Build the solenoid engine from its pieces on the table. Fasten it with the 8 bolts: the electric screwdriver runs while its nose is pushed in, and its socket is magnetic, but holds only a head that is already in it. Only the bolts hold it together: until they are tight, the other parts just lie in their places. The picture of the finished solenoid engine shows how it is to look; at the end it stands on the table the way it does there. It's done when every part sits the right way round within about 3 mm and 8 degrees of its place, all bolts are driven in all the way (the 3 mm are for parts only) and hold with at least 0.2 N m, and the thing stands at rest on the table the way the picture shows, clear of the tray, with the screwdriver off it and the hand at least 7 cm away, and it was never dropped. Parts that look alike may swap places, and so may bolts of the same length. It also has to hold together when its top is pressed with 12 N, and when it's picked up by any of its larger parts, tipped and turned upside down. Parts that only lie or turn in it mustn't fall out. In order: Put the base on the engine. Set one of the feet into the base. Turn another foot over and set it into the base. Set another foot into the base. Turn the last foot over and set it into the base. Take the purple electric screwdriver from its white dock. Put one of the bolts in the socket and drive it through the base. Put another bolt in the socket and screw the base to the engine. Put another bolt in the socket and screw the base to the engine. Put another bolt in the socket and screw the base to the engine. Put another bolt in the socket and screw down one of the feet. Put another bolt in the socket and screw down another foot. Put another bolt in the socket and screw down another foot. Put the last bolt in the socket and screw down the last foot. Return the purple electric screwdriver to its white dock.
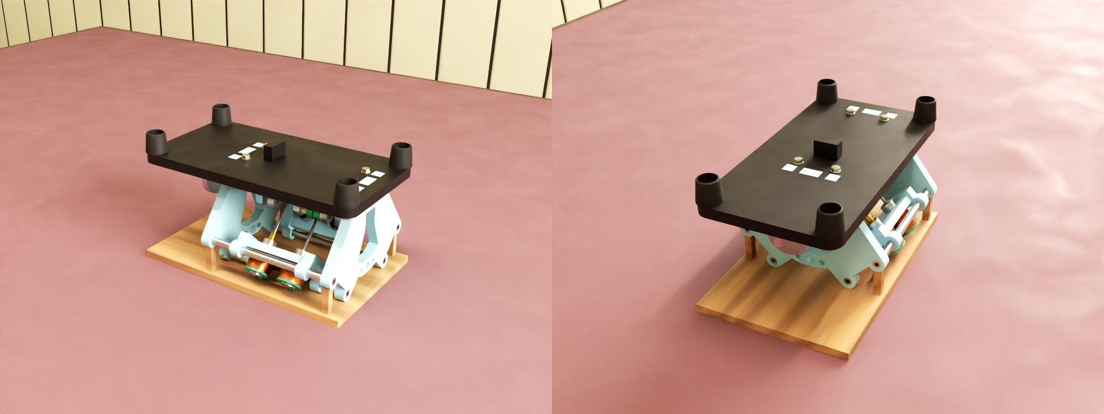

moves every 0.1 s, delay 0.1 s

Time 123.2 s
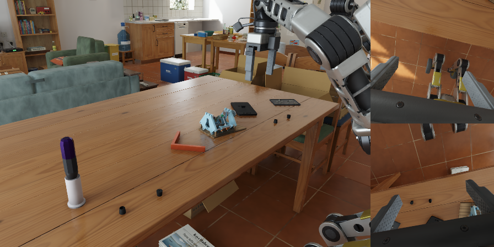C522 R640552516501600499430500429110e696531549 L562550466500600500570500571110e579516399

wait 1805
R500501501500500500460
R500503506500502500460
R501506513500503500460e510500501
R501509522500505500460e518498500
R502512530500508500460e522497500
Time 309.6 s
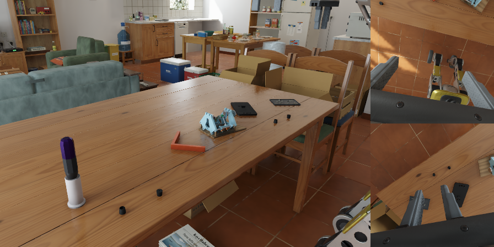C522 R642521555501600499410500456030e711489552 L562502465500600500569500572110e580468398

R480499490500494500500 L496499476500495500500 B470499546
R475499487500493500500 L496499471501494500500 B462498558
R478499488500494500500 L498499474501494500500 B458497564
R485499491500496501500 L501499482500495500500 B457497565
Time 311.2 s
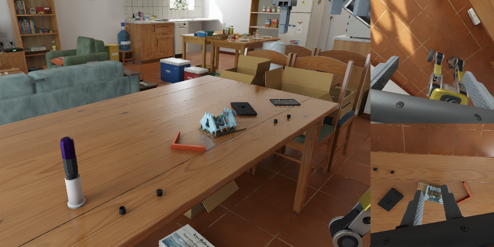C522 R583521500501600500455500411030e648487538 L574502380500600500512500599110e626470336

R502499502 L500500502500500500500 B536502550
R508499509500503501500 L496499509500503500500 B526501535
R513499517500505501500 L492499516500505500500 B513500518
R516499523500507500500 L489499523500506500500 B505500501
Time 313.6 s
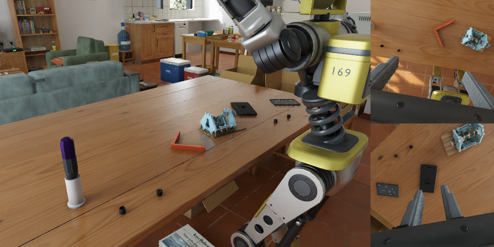C522 R580521574501600499408500461030e650490570 L496502488499600500573500568110e509470422

R489500497 L497500489500497500500e504497490
R495501499500499500500 L498500495
R498500500 Le506495498
hold
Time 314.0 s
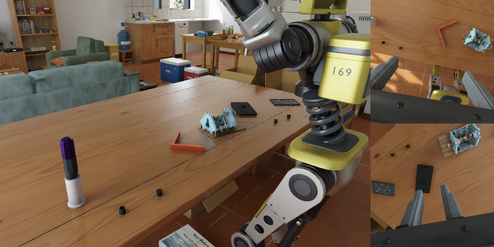C522 R576521573501600499409500458030e645489570 L495502484500600501571500571110e511469417

hold
L500500499
hold
L500500500
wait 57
R500503501500502500500
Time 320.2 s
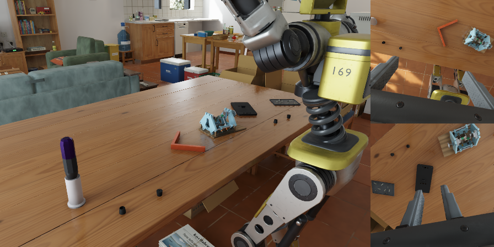C522 R576520573501600499409500458030e645489570 L495502484499600500571500571110e512468417

R500507503500504500500
R501514506500508500500
R502521508500512500500
R502527510500516500500
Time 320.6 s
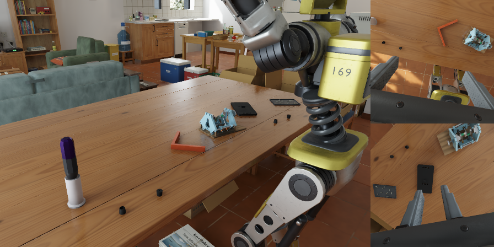C522 R576525574501600499406500466030e645490570 L495502484500600501571500571110e512468417

R502529511500518500500
R502531512500518500500
R503531512500519500500
R503530512500519500500e506508503
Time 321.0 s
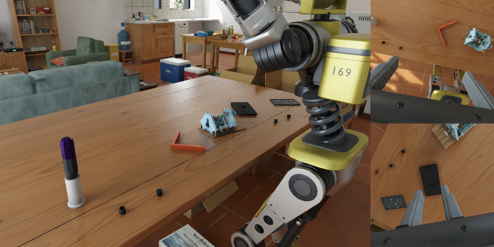C522 R577538579501600499400501493030e648495572 L495502484500600501571500571110e512468417

R503530512500518500500
R502531512501518500500
R502532512501519500500
R502531512500519501500
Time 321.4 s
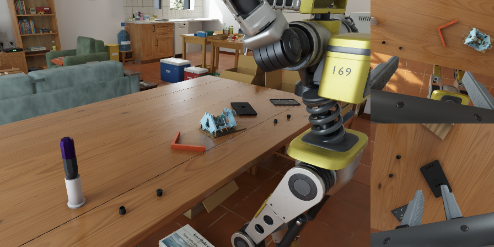C522 R578552585501600499402501521030e650499574 L495502484499600500571500571110e512468416

R502531512500518500500
R502531512500518500500
R502531511500519500500e499508502
R502531512500519500500
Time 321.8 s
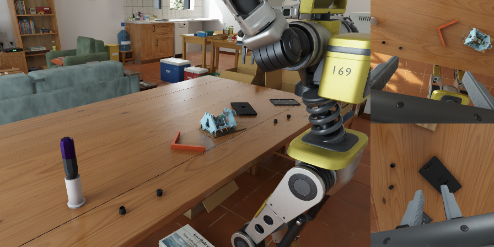C522 R579565590500600498412501548030e650505576 L495502484500600501571500571110e512468416

R502530512501518500500
R502530512501518500500
R503531512500519501500
R503531512500519501500
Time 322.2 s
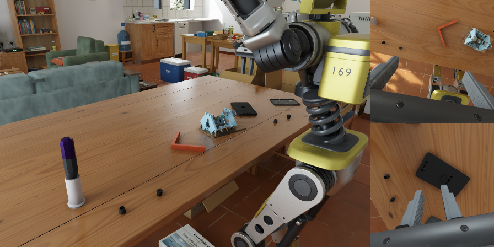C522 R580579595500600499429501571030e649509577 L495502484499600501571500571110e512468417

R503531512500518500500
R502530512500518500500e492508502
R502530512500518500500
R502530512501518500500
